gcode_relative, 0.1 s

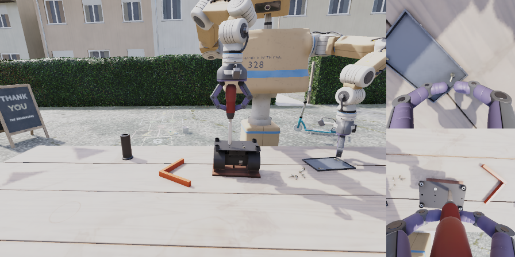R 493 -223 230, -3 0 -100, 0 -100 0, 23, tips 0 -20 130, 0 19 130. L 380 216 25, 0 0 -100, -85 53 0, 9, tips 0 13 130, 0 -13 130. Base. Camera 1154 -297 366, -96 -7 -28, -7 100 -2

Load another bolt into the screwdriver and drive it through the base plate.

T1 G91 G1 X0.0 Y0.0 Z-3.0 A0.0 B0.0 C0.0 S7.7
